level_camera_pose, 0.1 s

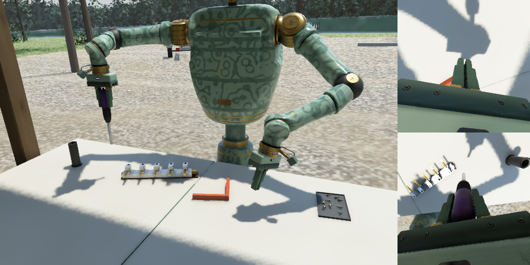R -383 304 1168, 0 100 0, -93 0 35, 32. L 170 535 890, -31 95 -9, -73 -29 -62, 3. Base. Camera 618, -1 35 94, 100 4 0
R404576542500600500407500535032 L543634472469595491427471438003 B500500500

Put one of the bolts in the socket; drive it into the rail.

R417576536500600500402500522000 L529633476461592498434470431000
